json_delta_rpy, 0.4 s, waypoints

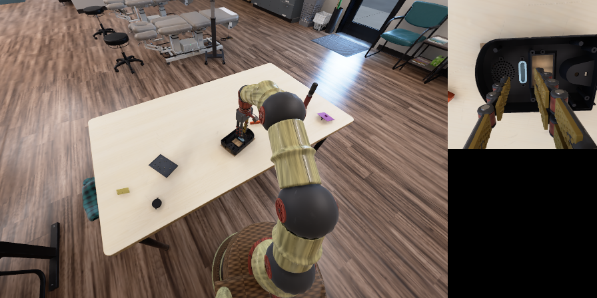R 714 -22 85, 0 -1 -100, -60 80 -1, 38. Base. Camera 52 182 846, 58 -8 -81, -13 -99 0

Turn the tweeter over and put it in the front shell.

{"arm": {"position": {"x": -13.1, "y": 22.5, "z": 4.7}, "rotation": {"roll": 0.3, "pitch": 1.9, "yaw": 6.0}, "grip": 0.32}}
